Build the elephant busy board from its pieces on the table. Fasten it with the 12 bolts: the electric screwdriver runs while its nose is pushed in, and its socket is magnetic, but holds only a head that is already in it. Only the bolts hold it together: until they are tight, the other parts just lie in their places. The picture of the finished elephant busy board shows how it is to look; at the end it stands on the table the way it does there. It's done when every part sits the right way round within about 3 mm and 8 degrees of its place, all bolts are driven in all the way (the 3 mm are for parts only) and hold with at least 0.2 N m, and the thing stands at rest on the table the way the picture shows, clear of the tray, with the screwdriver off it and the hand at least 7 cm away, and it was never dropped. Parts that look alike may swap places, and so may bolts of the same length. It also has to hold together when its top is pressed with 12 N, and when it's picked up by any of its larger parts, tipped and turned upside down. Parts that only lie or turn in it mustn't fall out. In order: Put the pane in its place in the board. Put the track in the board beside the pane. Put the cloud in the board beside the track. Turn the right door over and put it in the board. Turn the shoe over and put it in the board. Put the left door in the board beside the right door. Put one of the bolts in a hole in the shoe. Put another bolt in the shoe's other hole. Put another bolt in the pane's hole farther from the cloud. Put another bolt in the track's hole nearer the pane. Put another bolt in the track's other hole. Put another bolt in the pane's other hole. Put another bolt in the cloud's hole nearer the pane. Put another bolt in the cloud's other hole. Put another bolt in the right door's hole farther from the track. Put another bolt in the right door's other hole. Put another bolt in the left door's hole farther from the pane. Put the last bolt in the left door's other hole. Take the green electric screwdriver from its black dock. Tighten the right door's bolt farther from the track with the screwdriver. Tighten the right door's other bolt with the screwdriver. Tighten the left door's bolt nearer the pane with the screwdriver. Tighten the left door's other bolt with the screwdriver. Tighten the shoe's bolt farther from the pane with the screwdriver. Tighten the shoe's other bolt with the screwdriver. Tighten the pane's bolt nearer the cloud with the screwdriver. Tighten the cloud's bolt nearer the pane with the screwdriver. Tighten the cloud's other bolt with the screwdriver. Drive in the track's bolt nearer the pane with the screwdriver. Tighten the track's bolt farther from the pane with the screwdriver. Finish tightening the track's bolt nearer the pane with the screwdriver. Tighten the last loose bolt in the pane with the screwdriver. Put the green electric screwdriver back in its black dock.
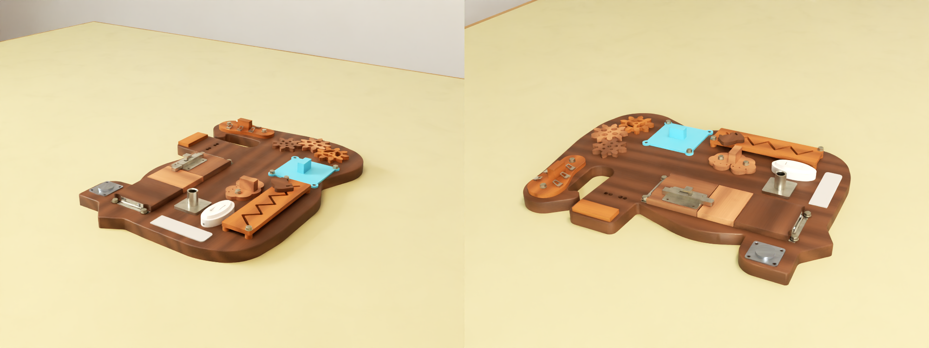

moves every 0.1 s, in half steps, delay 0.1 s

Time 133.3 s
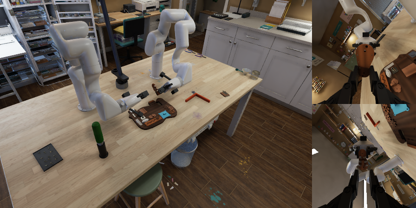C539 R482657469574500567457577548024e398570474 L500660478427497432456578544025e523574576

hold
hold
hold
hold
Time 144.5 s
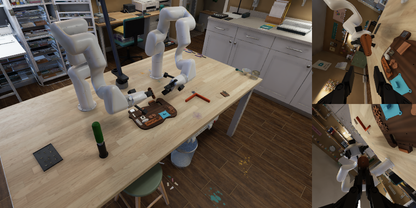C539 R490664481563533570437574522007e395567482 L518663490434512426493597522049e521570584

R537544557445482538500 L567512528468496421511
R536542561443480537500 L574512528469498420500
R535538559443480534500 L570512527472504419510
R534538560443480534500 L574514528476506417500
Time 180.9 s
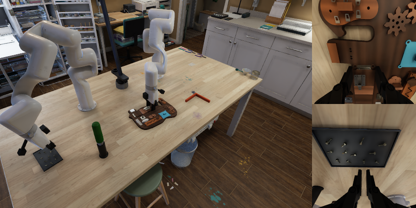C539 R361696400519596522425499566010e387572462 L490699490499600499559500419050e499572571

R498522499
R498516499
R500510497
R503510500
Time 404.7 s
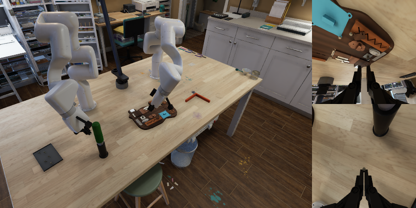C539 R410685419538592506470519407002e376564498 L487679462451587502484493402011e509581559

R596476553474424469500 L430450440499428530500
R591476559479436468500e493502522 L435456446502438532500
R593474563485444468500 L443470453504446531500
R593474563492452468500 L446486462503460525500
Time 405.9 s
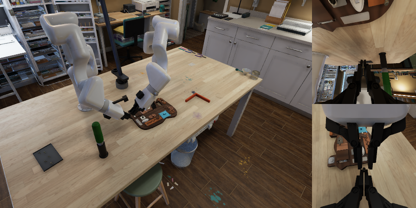C539 R459680444564571530542500409002e381564491 L465673446435570471542500409011e506582557

R506506502
R503504500
hold
hold
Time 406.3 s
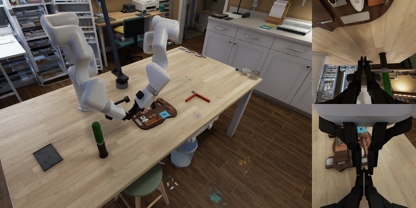C539 R459680444564571530542500409002e382564490 L465673446435570471542500409011e506582557

R500500500
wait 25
L500502500
L496506499
L491508498
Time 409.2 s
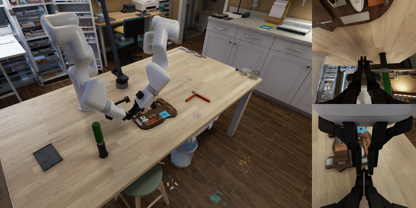C539 R459680444564571530542500409002e382564490 L465673446435571471542500409011e506582557

L488508498
L492504497
L497504498
hold
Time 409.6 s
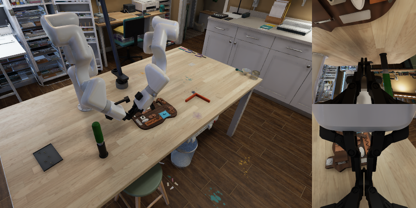C539 R459680444564571530542500409002e382564490 L463674446435571471542501409011e505583556

L498500499
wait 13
L499500502500500500489
hold
hold
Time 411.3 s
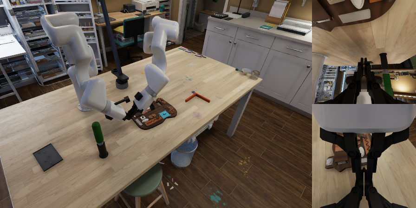C539 R459680444564571530542500409002e382564490 L463675446435570471542500409009e505583556

hold
L500500500
hold
hold
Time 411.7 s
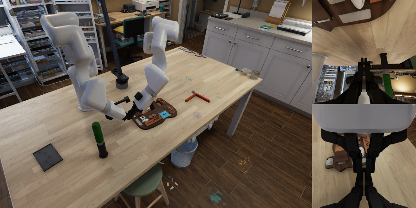C539 R459680444564571530542500409002e382564490 L463674446435570471542500409006e505583556

hold
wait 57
R500500500500500500514
R500500500500500500503
hold
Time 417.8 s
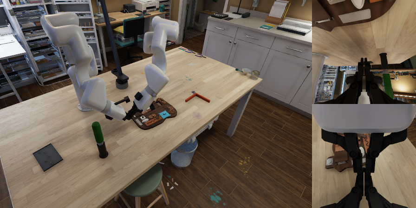C539 R459680444564571530542500409014e382564490 L463675446435570471542500409006e505583556

hold
hold
hold
R497498498
R479488491
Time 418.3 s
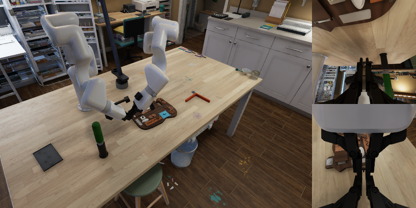C539 R459680444564571530542501409008e382564490 L463675446435570471542500409006e505583556

R458478482499502502500 L502498501
R432480479496506502500 L518488509495508493500
R415492481495510506500 L534480519488520483500
R402504469496522512500 L544488522476542466500
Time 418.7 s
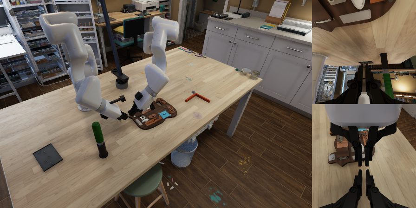C539 R447677440564573526538499408008e376564498 L466672447438573471536494407006e506581559

R405512456499532517500 L537510527470562451500
R406520441507546521500 L533522526468572444500
R408520432515558522500 L534520524468578444500
R407520431524572524500 L536522529475584445500
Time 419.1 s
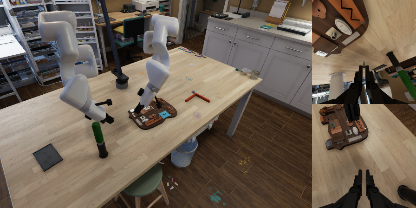C539 R428680429559580510509506401008e373564502 L474675452455587479482469407006e504579561

R406522438531582525500 L535522530481586447500
R407522450537590521500 L535518527486590450500
R411518458538594517500 L537518527493590454500
R415516466537596514500 L537518527499592459500
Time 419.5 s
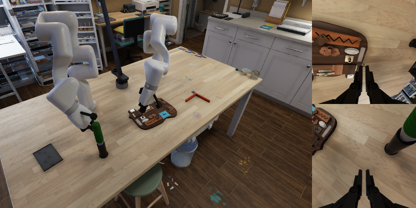C539 R409684418549587498449527418008e375564500 L481679458478597490422477442006e502578562

R420516472538596513500 L535518527505594461500
R428516481538594510500 L535520527512592466500
R433514485537594509500 L533518529518592468500
R437514483536596506500 L535518527524596470500
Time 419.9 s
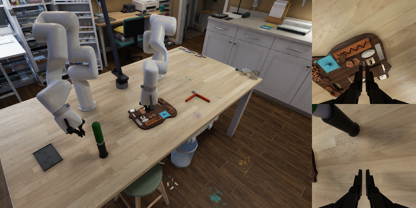C539 R393687414539592492410536478008e376564498 L489683464501600504400501503006e502580559

R441514478535596505500 L532520528530594475500
R444514474533596503500 L530516524532584482500
R448514469532596502500 L527514521531572486500
R450512460532598502500 L524514519530562488500
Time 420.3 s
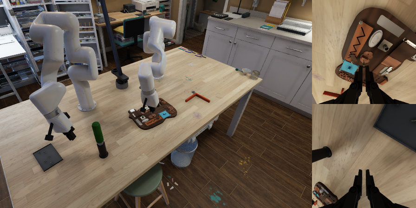C539 R381690409531595491418531549008e377564491 L496686469522596517421507561006e501584555

R454510456530596501500 L516516518527552491500
R456506452527590501500 L508522512519534495500
R457508451526584500500 L505530507510516497500
R462508455521576499500 L502528504503504500500
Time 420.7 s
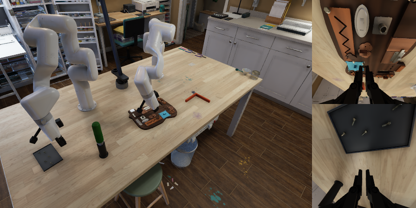C539 R372692399525597492466516592008e375565481 L498691472531592524440500580006e500588551

R465510460518570499500 L500514500500502500500
R467510464517564501500 L500504497
R470508464516560502500 L500504500
R477506471512550502500 L500504500
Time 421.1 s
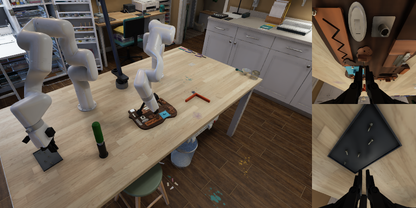C539 R365694391521598494512504599008e374568472 L498693472531592523441500581006e500588551

R483504479509538502500
R489504491506520499500
hold
R499500502500502500500
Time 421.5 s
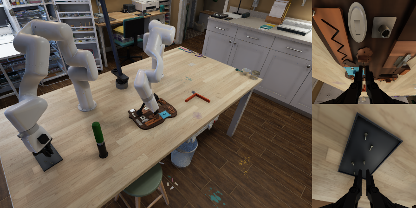C539 R363695389520598495529499596008e374569469 L498693472531592523441500581006e500588550

hold
hold
hold
hold
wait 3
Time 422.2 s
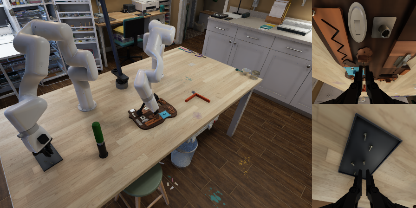C539 R363695389520598494529500596008e374568469 L498693472531592523441500581006e500588550

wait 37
L500504500
L500510500500502500500
L499510502
hold
L499504502
hold
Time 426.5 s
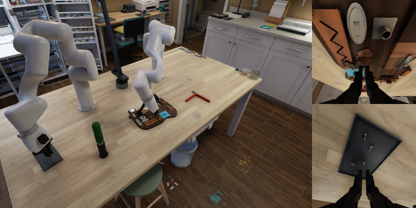C539 R363695389520598494529500596008e374568469 L498694472532592523442500581006e500589550

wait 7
L499506502
hold
L497504500
L498504503
L499504504
L500504503
hold
